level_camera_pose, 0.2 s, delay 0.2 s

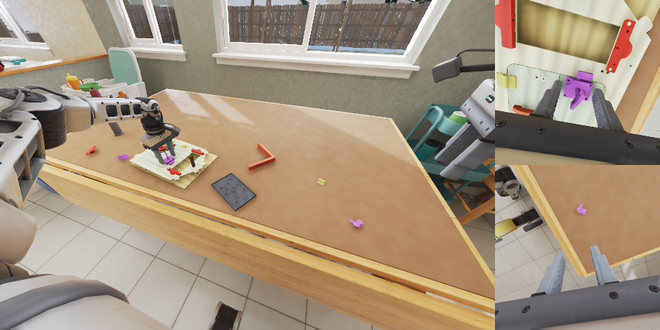R 352 190 215, 0 100 0, 53 0 85, 39. L -328 428 524, 0 100 0, -45 0 -89, 48. Base. Head 20 42. Camera 472, 0 67 74, 100 0 0
R588548304500600500553500585039 L418607381500600500455500411048 B500500500 E500500

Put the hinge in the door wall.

R588547304 L418592381500600500455500411048
